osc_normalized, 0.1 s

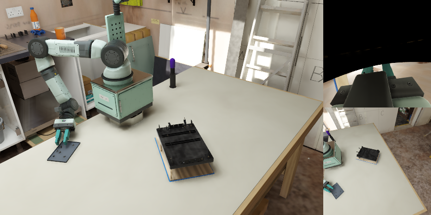R -35 -388 33, 64 -68 -34, 73 68 0, 28. Camera 1074 -875 838, -59 64 -50, 75 66 -3

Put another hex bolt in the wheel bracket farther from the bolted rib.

[-0.001, -0.004, -0.006, 0.038, 0.028, 0.000, 0.75]
